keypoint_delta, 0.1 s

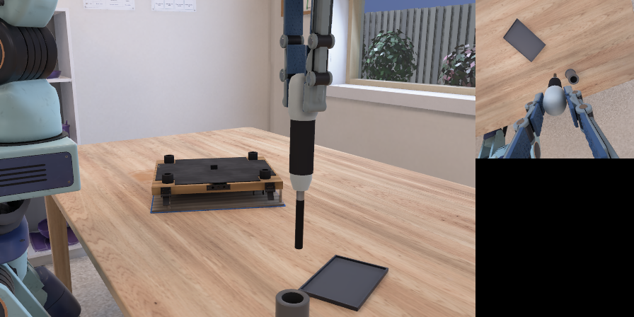R 77 52 550, -1 100 1, 39 1 -92, 35. Base. Camera 375, 0 24 97, 100 1 0

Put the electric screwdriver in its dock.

R491498460505500492497500509 B500500500
